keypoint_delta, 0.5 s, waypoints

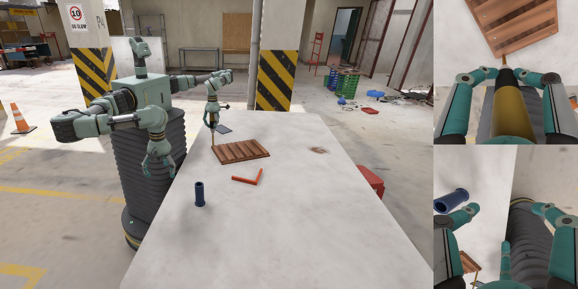R -229 533 780, -1 100 1, -84 -1 54, 96, tips 0 -56 147, 48 28 147, -49 28 147. L -23 535 1263, 2 100 -7, 42 -7 -91, 30, tips 0 23 145, 19 -10 145, -21 -14 146. Base. Camera 702, 0 47 88, 100 0 0

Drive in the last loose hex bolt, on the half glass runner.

R500500500504500498497500502t500500500i500500500m500500500 L500506497492501517504498491t500469481i463519471m538526468 B500500500
